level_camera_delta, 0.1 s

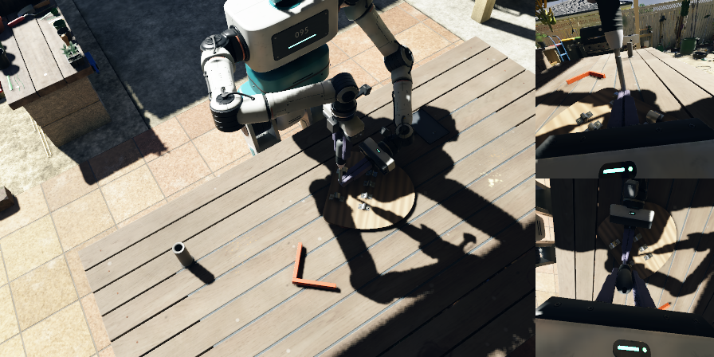R 99 1065 834, 0 100 0, 51 0 -86, 31. L 106 1237 838, -83 25 -50, -51 0 86, 2. Base. Camera 1287, -10 81 57, 99 12 0

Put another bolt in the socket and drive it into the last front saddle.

R500499500500500500490 L506497504500500500515 B500500500
